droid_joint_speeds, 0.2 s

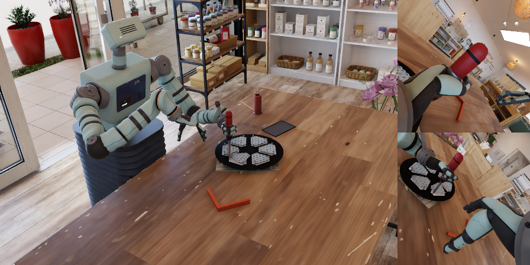R joints 71 49 -36 110 94 -101 60, 541 -100 217, 1 0 -100, 82 57 1, 81, tips 13 -11 103, 18 87 105, 3 89 105. L joints 34 18 -10 98 80 -40 65, 592 41 186, 9 -99 6, -99 -9 8, 0, tips 29 -53 86, 16 -30 59, 5 -30 57. Torso joints 184. Base. Camera 1442 -1170 1007, -55 68 -48, 80 60 -7

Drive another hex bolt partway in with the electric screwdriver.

[0.00, 0.00, 0.00, 0.00, 0.00, 0.00, 0.00, 0.00, 0.000, 0.000, 0.000, 0.000, 0.000, 0.000, 0.000, 0.000, 0.000, -0.10, -0.25, 0.09, 0.15, -0.78, 0.09, 0.39, 1.00, 0.000, 0.000, 0.000, 0.000, 0.000, 0.000, 0.000, 0.000, 0.000, 0.000, 0.000, 0.000, 0.00]
